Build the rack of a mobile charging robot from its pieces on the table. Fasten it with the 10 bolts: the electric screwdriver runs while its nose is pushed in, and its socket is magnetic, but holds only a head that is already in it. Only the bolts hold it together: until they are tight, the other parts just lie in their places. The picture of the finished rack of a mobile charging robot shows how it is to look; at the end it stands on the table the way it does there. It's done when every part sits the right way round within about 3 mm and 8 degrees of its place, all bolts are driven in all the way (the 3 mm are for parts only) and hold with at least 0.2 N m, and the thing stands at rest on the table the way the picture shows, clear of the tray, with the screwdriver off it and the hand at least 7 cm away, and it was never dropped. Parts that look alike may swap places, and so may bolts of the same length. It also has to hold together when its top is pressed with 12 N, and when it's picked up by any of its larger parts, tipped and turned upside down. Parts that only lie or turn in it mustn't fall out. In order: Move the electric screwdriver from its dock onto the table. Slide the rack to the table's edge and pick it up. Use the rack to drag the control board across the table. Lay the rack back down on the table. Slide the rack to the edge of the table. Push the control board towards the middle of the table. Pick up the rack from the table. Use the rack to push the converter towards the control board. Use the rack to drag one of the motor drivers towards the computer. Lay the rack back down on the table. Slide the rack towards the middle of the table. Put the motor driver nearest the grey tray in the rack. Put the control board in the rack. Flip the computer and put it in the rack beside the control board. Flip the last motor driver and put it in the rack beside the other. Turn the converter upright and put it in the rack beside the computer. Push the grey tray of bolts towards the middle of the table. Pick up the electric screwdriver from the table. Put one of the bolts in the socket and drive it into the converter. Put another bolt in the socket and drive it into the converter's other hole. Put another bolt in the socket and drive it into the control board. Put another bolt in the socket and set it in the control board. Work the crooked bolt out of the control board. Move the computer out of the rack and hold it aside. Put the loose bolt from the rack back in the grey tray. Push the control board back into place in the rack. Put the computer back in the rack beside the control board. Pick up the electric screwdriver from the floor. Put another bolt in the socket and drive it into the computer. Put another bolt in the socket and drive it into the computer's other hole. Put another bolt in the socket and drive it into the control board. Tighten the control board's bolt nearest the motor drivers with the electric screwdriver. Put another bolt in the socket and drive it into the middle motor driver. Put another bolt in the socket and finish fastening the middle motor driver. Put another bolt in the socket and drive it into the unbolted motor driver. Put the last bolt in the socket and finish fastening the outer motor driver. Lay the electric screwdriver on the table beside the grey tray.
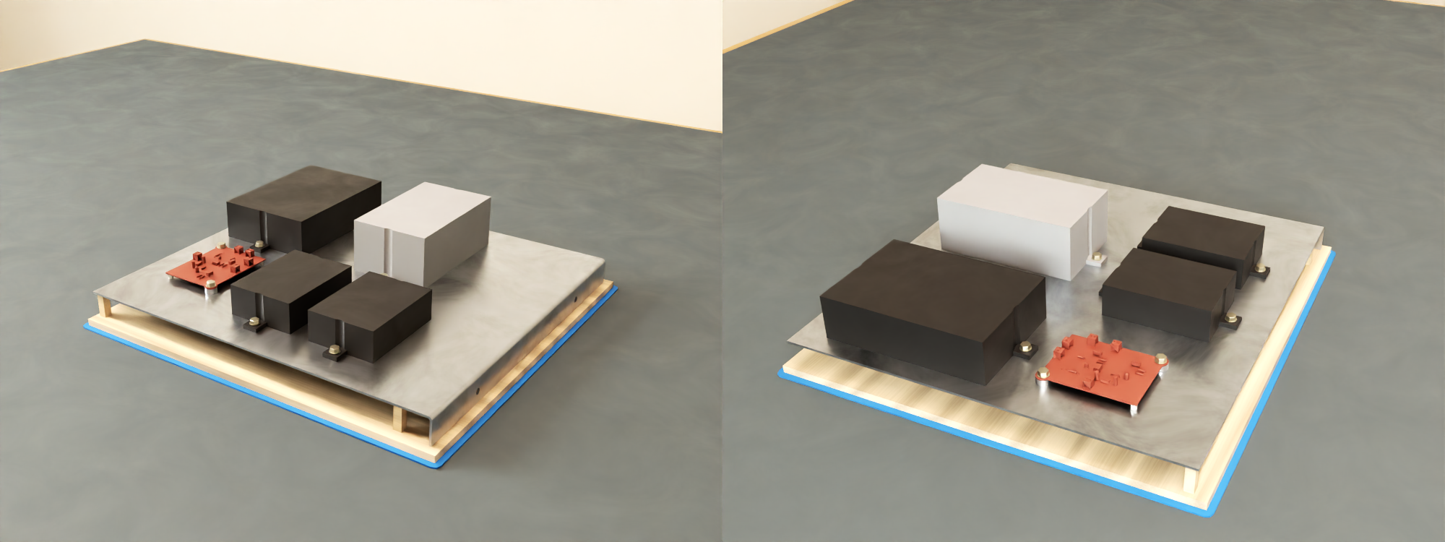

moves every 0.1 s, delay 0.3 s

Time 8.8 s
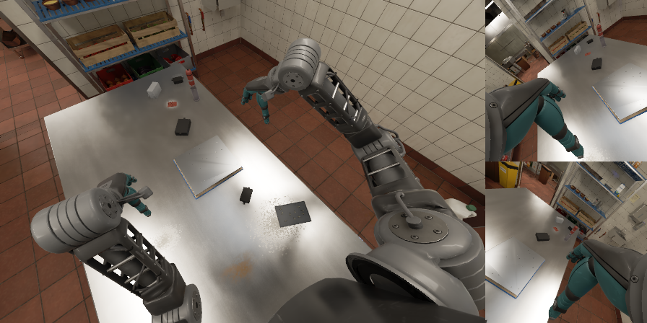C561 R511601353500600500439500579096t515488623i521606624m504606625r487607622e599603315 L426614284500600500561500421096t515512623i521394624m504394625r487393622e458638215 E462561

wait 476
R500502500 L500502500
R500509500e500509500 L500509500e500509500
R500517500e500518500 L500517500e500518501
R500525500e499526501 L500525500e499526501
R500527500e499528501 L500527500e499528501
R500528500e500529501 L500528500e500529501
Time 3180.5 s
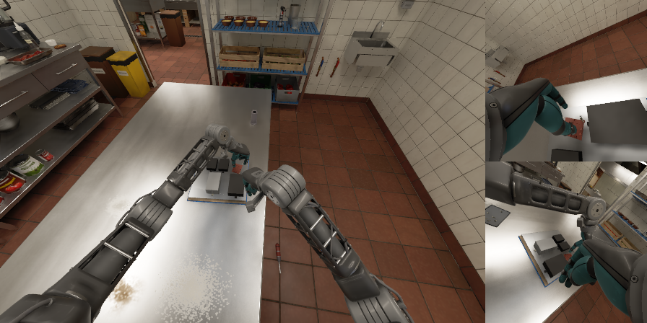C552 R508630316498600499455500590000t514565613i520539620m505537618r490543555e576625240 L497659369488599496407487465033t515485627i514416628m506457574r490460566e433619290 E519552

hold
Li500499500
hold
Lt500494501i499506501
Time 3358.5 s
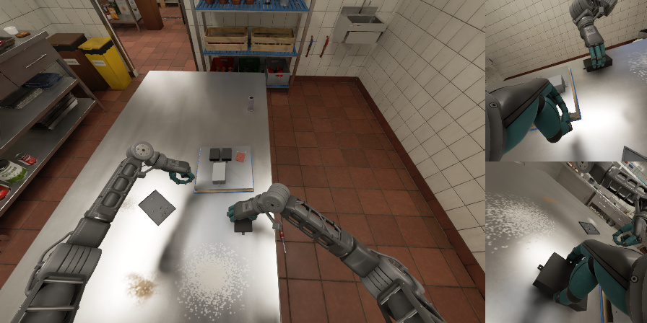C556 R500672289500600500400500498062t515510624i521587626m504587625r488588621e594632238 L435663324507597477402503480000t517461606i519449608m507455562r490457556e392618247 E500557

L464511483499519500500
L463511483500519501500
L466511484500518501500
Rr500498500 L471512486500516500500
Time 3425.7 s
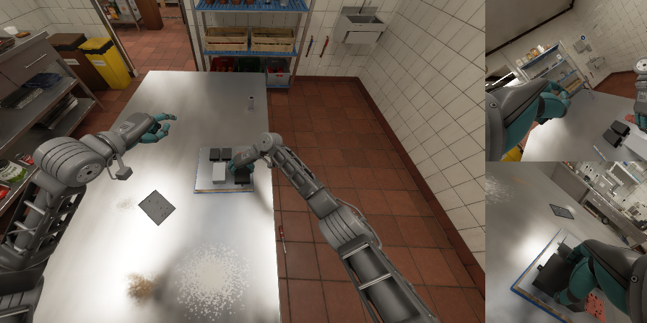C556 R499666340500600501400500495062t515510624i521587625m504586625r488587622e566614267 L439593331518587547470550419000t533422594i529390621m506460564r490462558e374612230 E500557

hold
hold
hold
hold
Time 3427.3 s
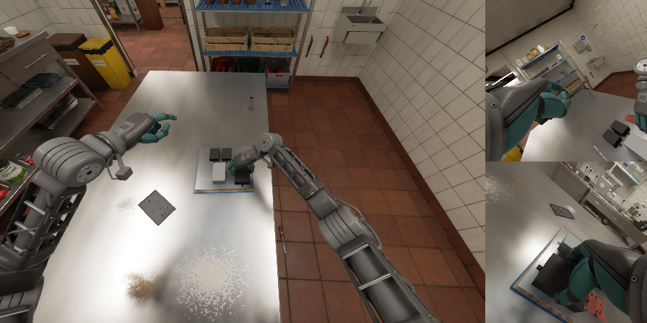C556 R499666340500600502400500494062t516510624i521587625m504586625r488586621e566614266 L439593331518587547470550419000t533422594i529390621m506460564r490462558e374612230 E500557

Rt500512499i500495500m500495499
Rt500514499i500494500
Rt500513499i500495500
Rt500512499
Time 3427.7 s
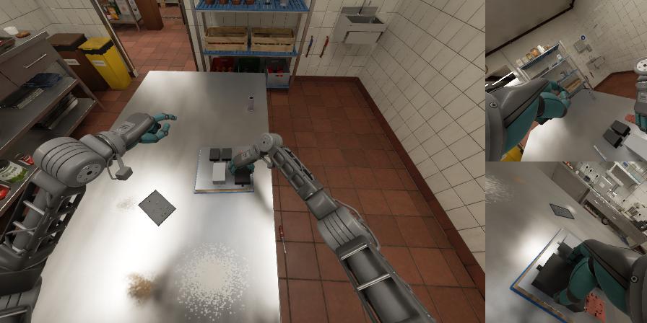C556 R499666340500600502400500494062t516510624i521587625m504586626r488586621e565615266 L439593331518587547470550419000t533422594i529390621m506460564r490462558e373611230 E500557

Rt500511500
Ri500496501
Rt500510500
Rt500512499i500495500
Rt501518498i500492500m500494500r500497500
Rt501528495i500487499m500491499r500496500
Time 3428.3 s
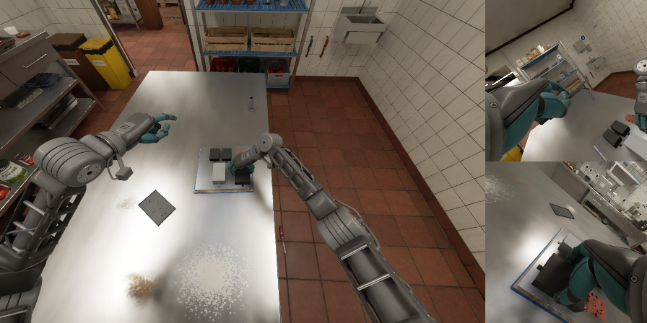C556 R499666340500600502400500494062t515510625i521587626m504586625r488586621e565615266 L439593331518587547470550419000t533422594i529390621m506460564r490462558e373611230 E500557

Rt501528495
Rt501524496i499489499
Rt501520498i500491500m501492500r500497500
Rt500515499i500493500m501493500r500498500
Rt500512499i500495500m500494500
Rt500509499i500496500m500495499r500499500
Rt500508500i500498500m500496500
hold
Ri500497500
Rt500512499i500495500m500495499
Rt501517499i500493500m500493499
Rt501520498i500491500m500492499r500498500
Rt501518498m500493499
hold
Rt501516498i499493500
Rt500515499m500493499
Rt500513499i500494500m500494499
hold
Rt500513499i500495500
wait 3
Ri500494500
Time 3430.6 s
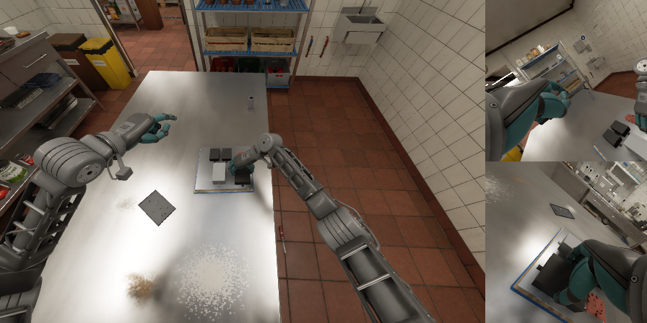C556 R499666340500600502400500494063t516509624i521587625m503586625r487586622e565615266 L439593331518587547470550419000t533422594i529390621m506460564r490462558e373611230 E500557

Ri500494500
Rt500511499m501495500
Rt500513499m501494500
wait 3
Rt500512499i500495500
Rm500495499
Rt500511499i500496500
Rr500499500
Rt500510500
hold
hold
Rt500513499i500495500
Rt500516499i500493500m500494500r500498500
hold
Rt501517498m500493499
Rt501515498m500493499
hold
Rt500513499i500494500m500494499
Rt500512499i500495500
Rt500510500i500496500m500495500r500499500
hold
hold
Rt500512499i500495500
Rt500515499i500494500m500494499
Rt500517498i500492500m500493499r500498500
hold
Rt500515499i500493500
Rt500513499i500494500m500494499
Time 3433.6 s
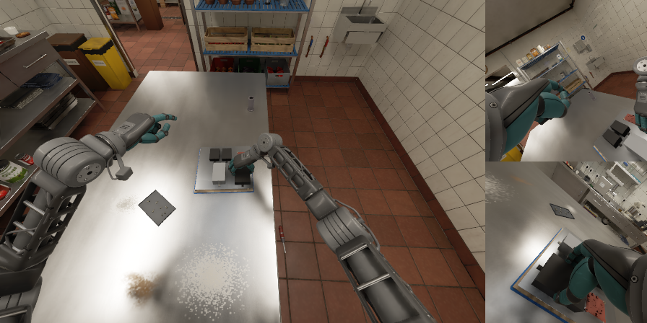C556 R499666340500600502400500494062t515509624i521587625m504586625r487586622e565615266 L439593331518587547470550419000t533422594i529390621m506460564r490462558e373611230 E500557

Rt500512499i500495500
Rt500513499
hold
Ri500494500r500499500
Rt500515499i500493500r500498500
Rt500514499i500494500
Rt500513499
Rt500512499i500495500
Rt501514499
Rt500506500i500497500m500497500r500499500
R500501500t500499500i499500500m500501500r500501500
Rt500497500i500502500m500502500r500502500
Rt500494500i500505500m500505500r500505500
Rt500486500i500512500m500512500r500511500
Rt500489500i500509500m500509500r500510500
Rt500494500
hold
R500494500
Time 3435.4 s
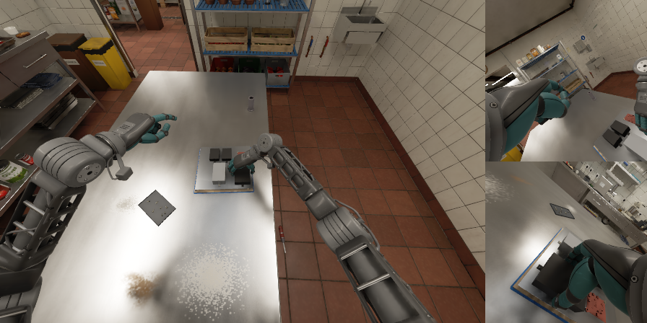C556 R499667340500600502400500494082t515498625i521596626m503595625r487594622e565615266 L439593331518587547470550419000t533422594i529390621m506460564r490462558e373611230 E500557

R501483500
R502473500
R503467501
R506465500500502501500
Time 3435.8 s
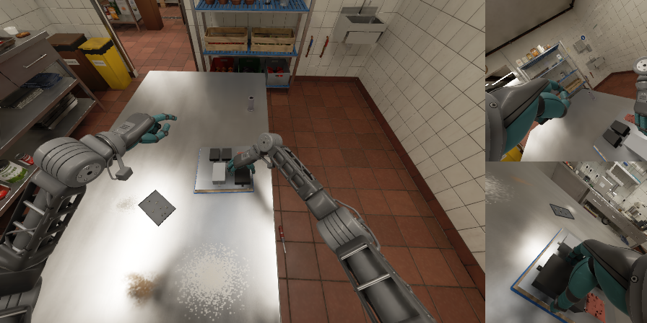C556 R499665340500600501400500494087t515496625i521598625m503597625r487598622e565615266 L439593331518587547470550419000t533422594i529390621m506460564r490462558e373611230 E500557

R510465499501505502500
R517468496502510504500
R524470495503514505500
R528472495504517507500
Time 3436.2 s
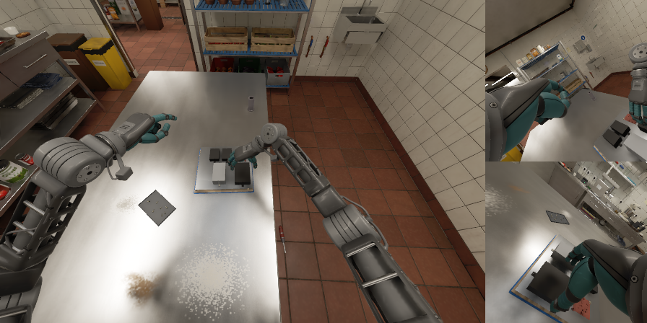C556 R501652340499600502400499496087t515496625i521598625m503597625r487598622e569613267 L439593331518587547470550419000t533422594i529390621m506460564r490462558e373611230 E500557

R530472495504518507500
R530472494504518507500
R530472494504518507500
R531473494504518507500
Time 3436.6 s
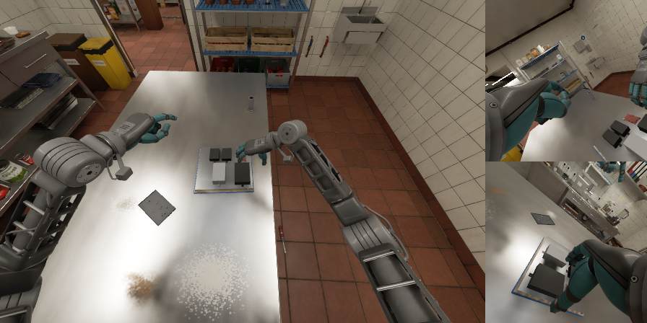C556 R510639339492599508402491517087t515496625i521598625m503597625r487598622e581616262 L439593331518587547470550419000t533422594i529390621m506460564r490462558e373611230 E500557

R531473494504518507500
R531473494504518507500
R530473494504518507500
R530473495504518507500
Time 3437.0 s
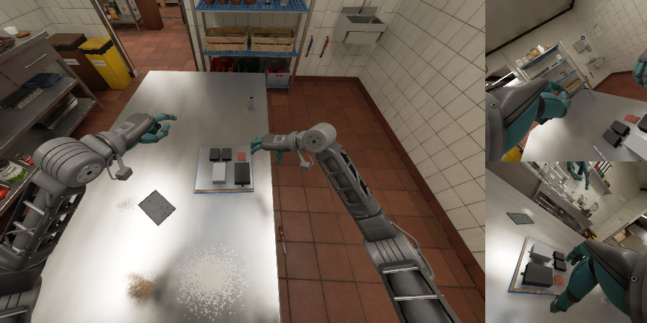C556 R523627336486597517411480541087t515496625i521598625m503597625r487598622e595620253 L439593331518587547470550419000t533422594i529390621m506460564r490462558e373611230 E500557

R531472495504518507500
R531472494504518507500
R531472494504518507500
R530473494504518506500
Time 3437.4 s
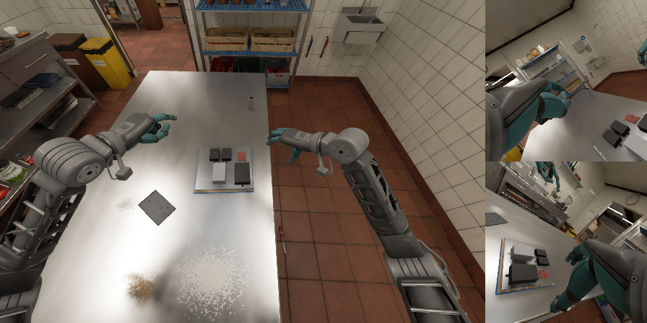C556 R535616334482594528427468560087t515496625i521598625m503597625r487598622e605621243 L439593331518587547470550419000t533422594i529390621m506460564r490462558e373611230 E500557

R530473495504518506500
R529474495504517506500
R528476495503516506500
R522480496503513505500
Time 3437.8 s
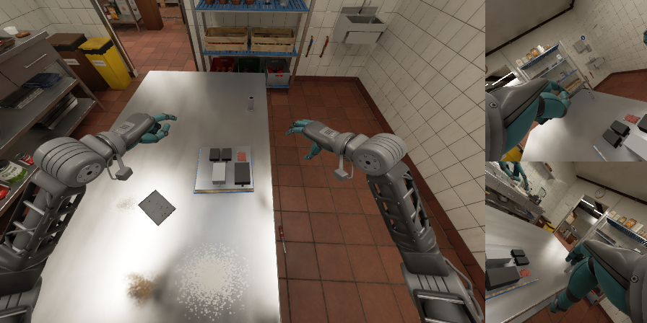C556 R548604332481591538448458574087t515496625i521598625m503597625r487598622e612621236 L439593331518587547470550419000t533422594i529390621m506460564r490462558e373611230 E500557

R514486498502509503500
R507493499501505502500
hold
hold
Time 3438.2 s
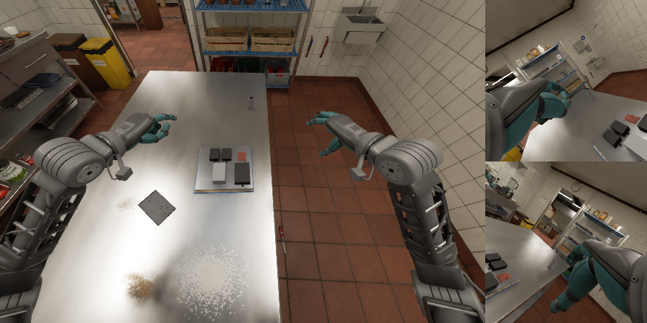C556 R558595331483587546468451581087t515496625i521598625m503597625r487598622e615621231 L439593331518587547470550419000t533422594i529390621m506460564r490462558e373611230 E500557

hold
hold
hold
hold
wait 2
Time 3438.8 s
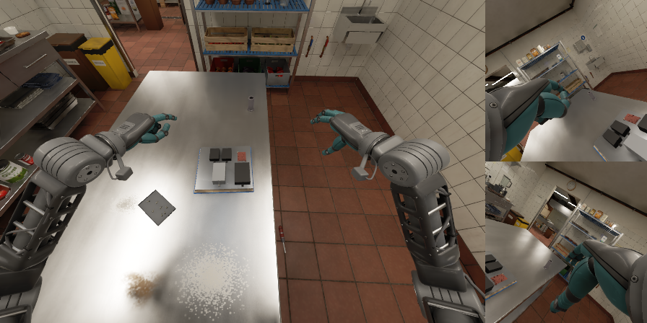C556 R559594331483587547471450582087t515496625i521598625m503597625r487598622e615621230 L439593331518587547470550419000t533422594i529390621m506460564r490462558e373611230 E500557

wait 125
Lt500508510i499501501m500501506
Lt496533527i497502502m499499526r500500502
Lt490562531i496503503m499470554r500499504
Lt487575518i496503502m500447552r500498506
Lt486560503m501437531r500498506
hold
Lm501481500
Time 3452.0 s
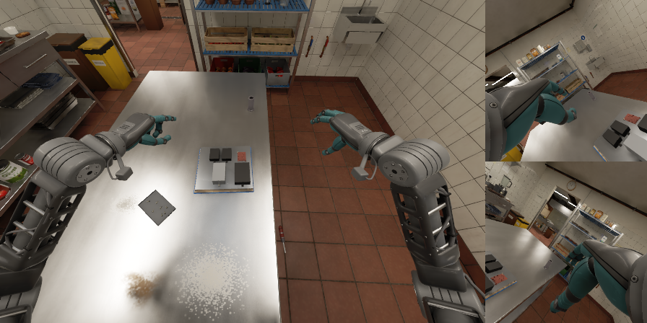C556 R559594331483587547471450582087t515496625i521598625m503597625r487598622e615621230 L439593331518587547470550419030t527465625i526392623m505448608r490461561e373611230 E500557

hold
hold
hold
hold
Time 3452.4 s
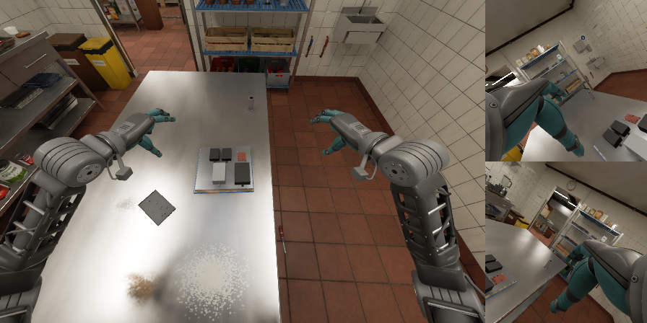C556 R559594331483587547471450582087t515496625i521598625m503597625r487598622e615621230 L439593331518587547470550419096t516512623i524394624m506394625r490460566e373611230 E500557

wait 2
B500499498
B500497492
B500494484
B500492476
B500489469
B500486461
B500482454
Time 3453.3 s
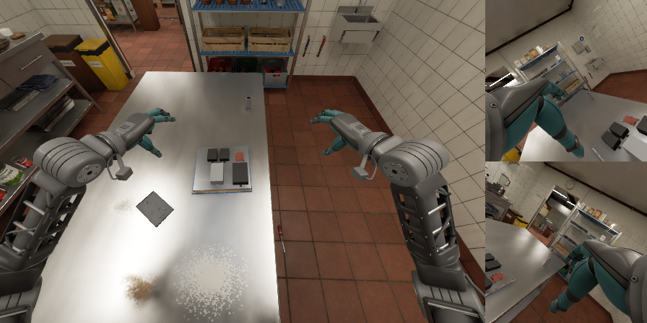C556 R561594330483587547472450582087t515496625i521598625m503597625r487598622e616621230 L440593332518587546469550419096t515512623i524394624m506394625r490460566e374611231 E500557

B501480448
B502477442
B503474436
B505471430
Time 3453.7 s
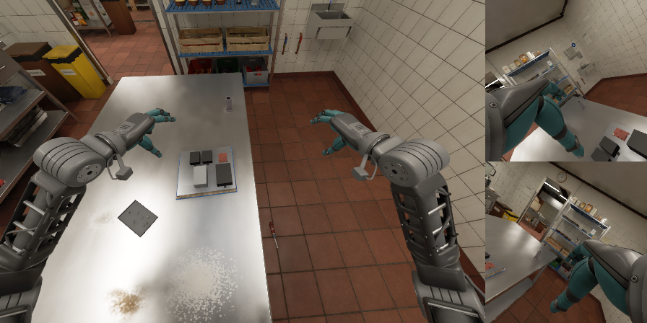C557 R566595333484587547473450582087t515496625i521598625m503597625r487598622e620622232 L445594336519587546468550419096t515512623i524394624m506394625r490460566e378612236 E500557

B507469426
L501500500501500500500 B509467422
B511466419
B514465415
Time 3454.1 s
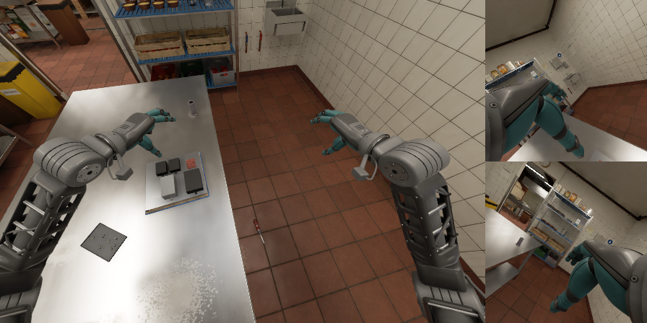C557 R565594333484587547472450582087t515496625i521598625m503597625r487598622e619622232 L444594335518587546469550419096t515512623i524394624m506394625r490460566e377612235 E500557

B517464413
B519464412
B522465412
B524467411
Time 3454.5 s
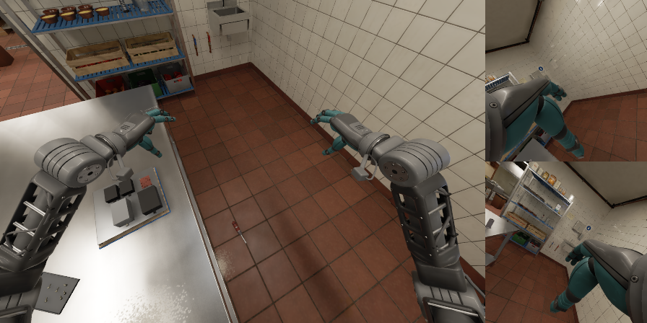C557 R568593335484587547473450582087t515496625i521598625m503597625r487598622e621621234 L447593337518586547469550419096t515512623i524394624m506394625r490460566e380611237 E500557

B526469412
B527471413
B528474415
B528477418
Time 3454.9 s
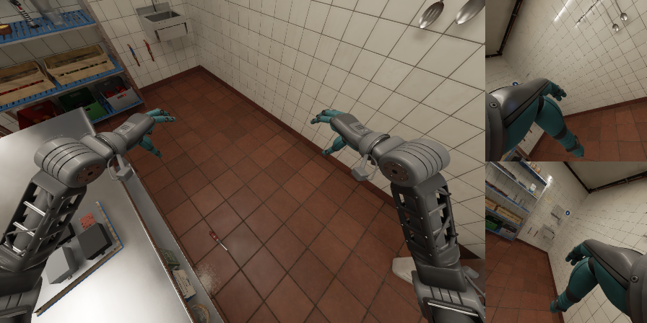C557 R566593334484587547473450582087t515496625i521598625m503597625r487598622e619620233 L445592338519587546468550420096t515512623i524394624m506394625r490460566e377610238 E500557

B528480422
B527482426
B525485430
B523488435
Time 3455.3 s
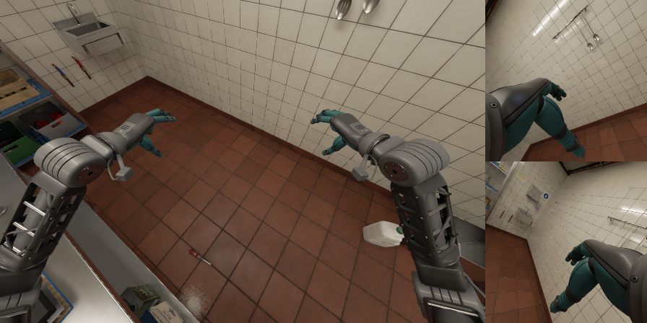C557 R563599334484587548473450582087t515496625i521598625m503597625r487598622e616627232 L443599338519586546468550420096t515512623i524394624m506394625r490460566e374617238 E500557

B522491440
B520493447
B517494453
B514495460
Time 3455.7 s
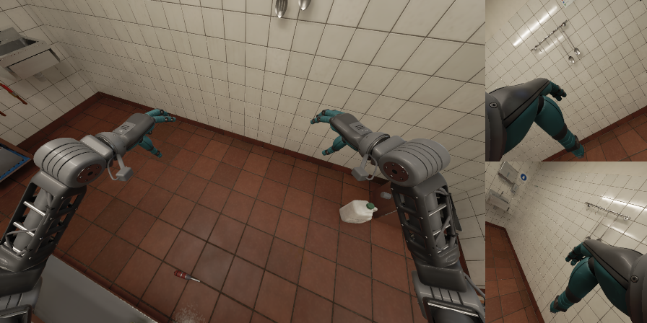C556 R564592335484587547472450582087t515496625i521598625m503597625r487598622e618620234 L443592337518586547469550419096t515512623i524394624m506394625r490460566e376610236 E500557

B511497467
B508498476
B506499483
B503500491
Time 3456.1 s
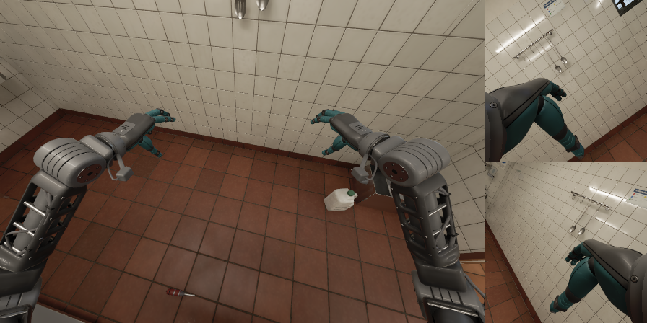C556 R562592334484587547473450582087t515496625i521598625m503597625r487598622e615620233 L441592337518586547469550419096t515512623i524394624m506394625r490460566e374610236 E500557

hold
hold
hold
hold
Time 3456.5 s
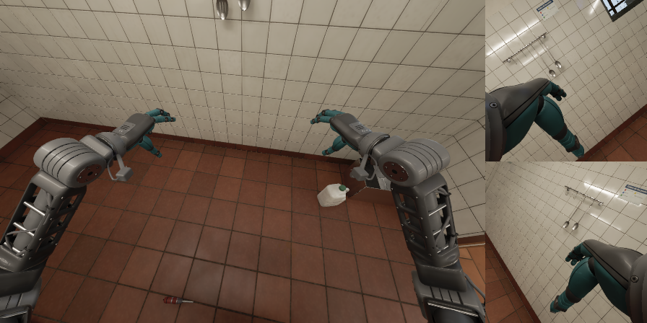C557 R562593337483587547471450582087t515496625i521598625m503597625r487598622e617621237 L441593337518586547470550419096t515512623i524394624m506394625r490460566e376611235 E500557

hold
hold
hold
hold
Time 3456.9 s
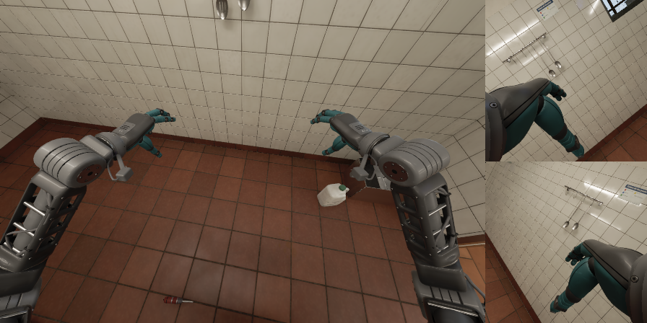C557 R562593337483587547471450582087t515496625i521598625m503597625r487598622e617621237 L441593337518586547470550419096t515512623i524394624m506394625r490460566e376611235 E500557

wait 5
E508500
E528501
E558502
E592504
E622505
E645506
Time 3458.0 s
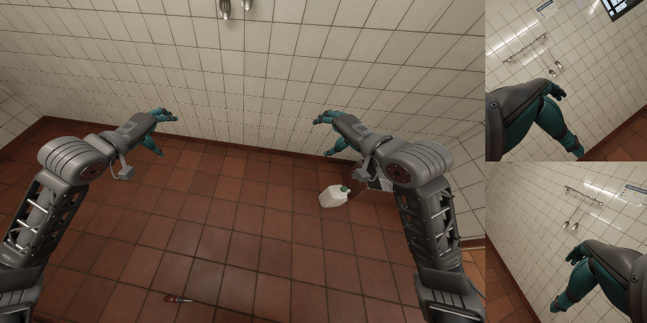C557 R563593336484587547472450582087t515496625i521598625m503597625r487598622e617621235 L442593338518586547469550419096t515512623i524394624m506394625r490460566e376611237 E502557

E658507
E662507
E655507
E638506
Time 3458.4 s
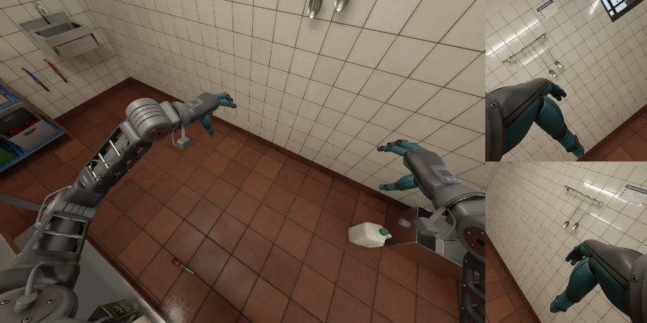C558 R594594303502587550504450587087t515496625i521598625m503597625r487598622e608622190 L483594349534586537442550436096t515512623i524394624m506394625r490460566e384612280 E527558

E612505
E579503
hold
hold
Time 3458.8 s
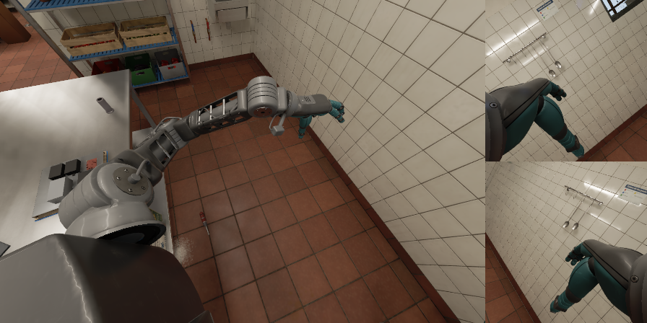C559 R618594234532587538556450566087t515496625i521598625m503597625r487598622e560621136 L558593339550586508415550485096t515512623i524394624m506394625r490460566e437611344 E564559

hold
hold
hold
hold
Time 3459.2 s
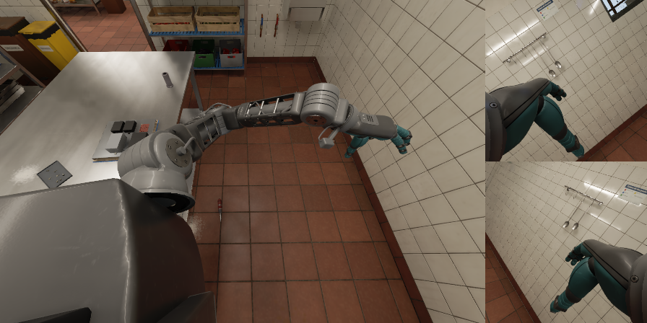C560 R612591193543587526575450544087t515496625i521598625m503597625r487598622e524619120 L589591312550586492415550514096t515512623i524394624m506394625r490460566e476609357 E580560

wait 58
L499503500i500501500
L496510501500500501500
L492520503501499502500t500498500i500503501m500502500
L487532506501498503500t500498501i500501501
L483541507501498504500t499497501i500503501m500504500
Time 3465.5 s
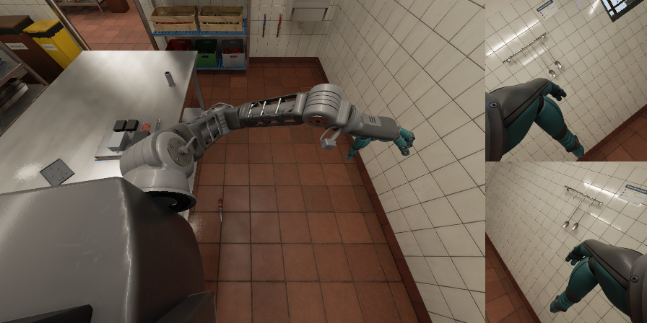C560 R613592190543587525575450543087t515496625i521598625m503597625r487598622e524620118 L592592309550586491415550515096t515512623i524394624m506394625r490460566e480610355 E580560

L481548508502498505500
L480550508502497505500t500495501m500501500
L481552507502497505500t500486503i500505502m500505501r500500498
L481552506502497505500t501475503i499511503m500511501r500500497
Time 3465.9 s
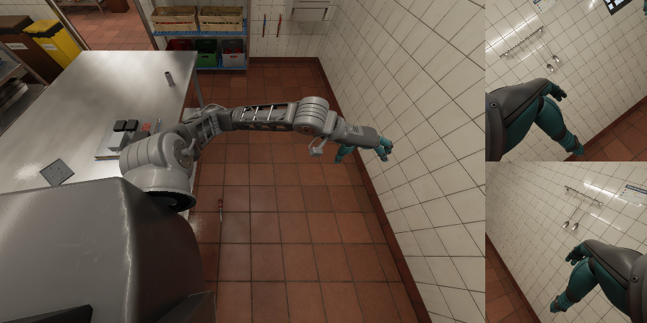C561 R612593190543587525575450543087t515496625i521598625m503597625r487598622e523621119 L586606311546588493413547514096t515510624i524396625m506396625r490460566e470613357 E580560

L481551507502498505500t501461499i499519503m500519500r500500497
L480550507502498505500t502468497i499516501r500500497
L480550507502497505500t502472493i499516499m500514498r500500497
L480550507501497506500t501487495i500508499m500507499r500500498
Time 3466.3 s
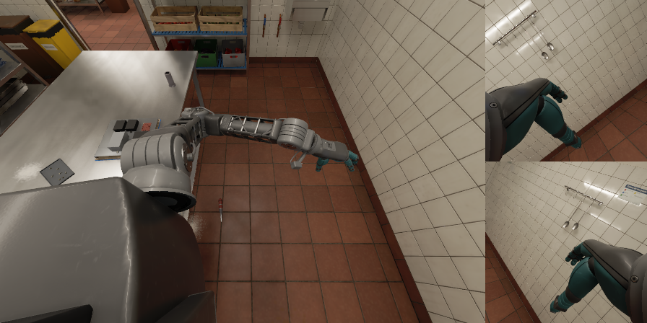C560 R613592190543587525575450543087t515496625i521598625m503597625r487598622e524620118 L579626314540592497409540512078t515496627i523403627m506403626r490460564e458614355 E580560

L480551507501497506500t499509501i501497499m500498500r500500501
L480550508502497505500t498522503i501497498m500499501r500500504
L479550507502498505500t498537503i501485498m500487501r500500505
L478549506502498505500t499517500i501499498m500501500
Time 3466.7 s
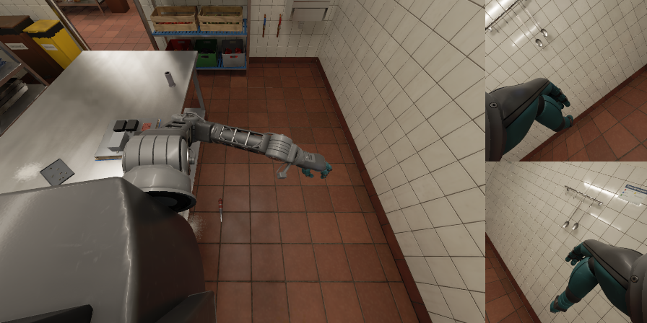C561 R612593190543587525576450543087t515496625i521598625m503597625r487598622e523621119 L570648317533594500406533510021t517459621i522424627m506422624r490460561e447618353 E580560

L476549506502497505500t500516499i500492499m500493499
L475548507502497505500t500505500i500499500m500499500
L474548507502497505500t500504500i500497500m500497500
L473547508502498505500t500498500i500502500m500502500
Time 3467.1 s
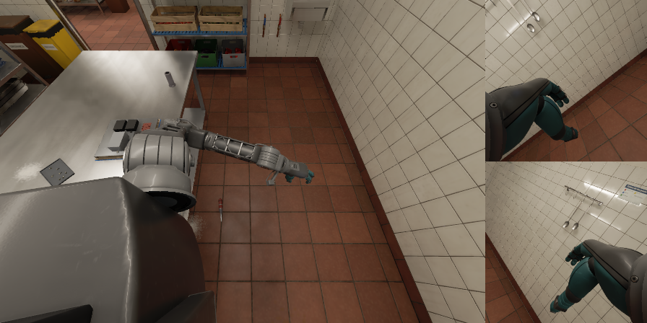C560 R613592190543587525575450543087t515496625i521598625m503597625r487598622e524620118 L562667320526596504404526507061t515489625i524414626m506413626r490460566e439619347 E580560

L471547508502498506500t500498500
L470545508502497506500t500497500i500502500
L469544507502497505500t501485499i500508500m500507499r500500498
L468544507502497505500t501475497i499512499m500512498r500500497
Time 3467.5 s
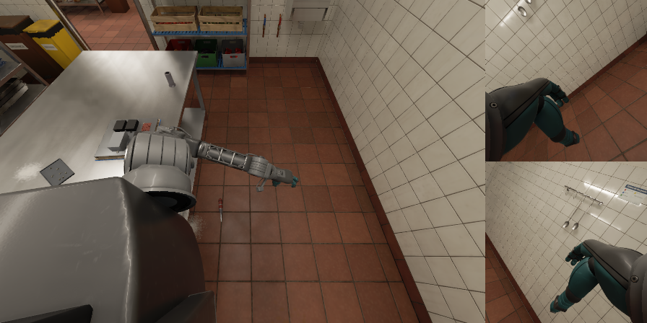C561 R612593190543587525575450543087t515496625i521598625m503597625r487598622e523621119 L550688324520598507402519504066t515494625i524413625m506413625r490460566e431624342 E580560

L467543507502497506500t500502500i500501500m500501500r500500501
L466542507502497506500t499510500m500496501r500500502
L465541507502497505500t499514501
L463541507502497505500t500505500
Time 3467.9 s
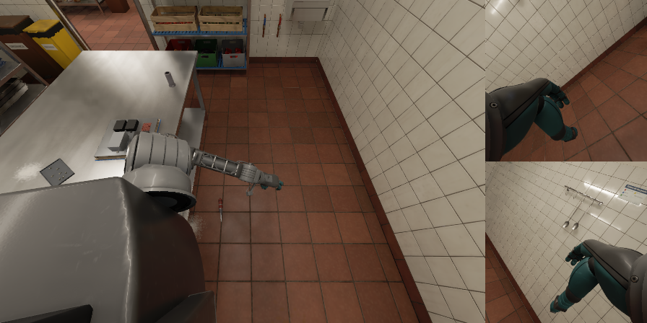C560 R613592190543587525575450543087t515496625i521598625m503597625r487598622e524620118 L538706326512599510401512500043t516479624i523421625m506421624r490460564e426625335 E580560

L463540507502497506500
L462539507502497506500m500501500
L462537507502497505500
L460536507502497505500t500499500i500501500
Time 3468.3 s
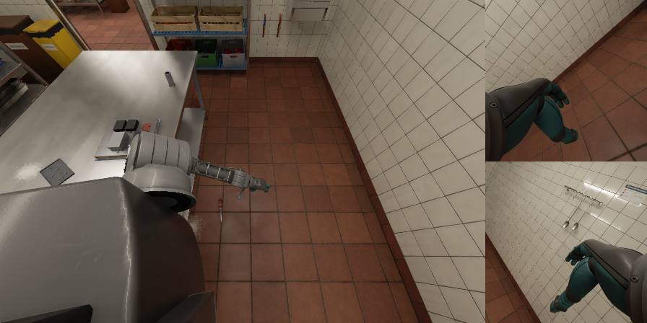C561 R612593190543587525576450543087t515496625i521598625m503597625r487598622e523621119 L522724330503599513400504496057t515489624i524417625m506417625r490460566e421628329 E580560

L459535507502498506500
L458534507502498506500
L458533507502497505500
L457533507502497505500t500499500m500501500
